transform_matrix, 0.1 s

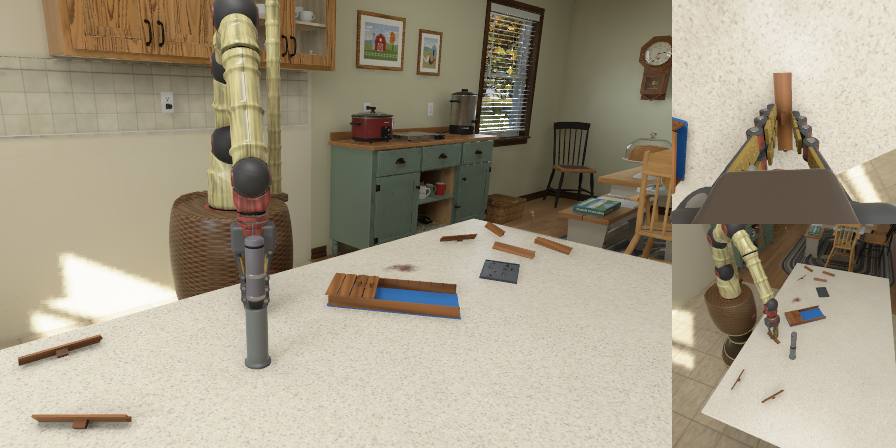R 469 -203 26, 0 0 -100, -51 -86 0, 22. Base. Camera 1303 -709 474, -72 64 -27, 66 75 2
matrix: 0.859 -0.513 0.002 0.469 -0.513 -0.859 0.003 -0.203 0.001 -0.003 -1.000 0.026; gripper: 0.022
base: 0.000 0.000 0.000

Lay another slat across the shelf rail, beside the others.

matrix: 0.859 -0.512 0.002 0.469 -0.512 -0.859 0.002 -0.203 0.001 -0.003 -1.000 0.026; gripper: 0.006
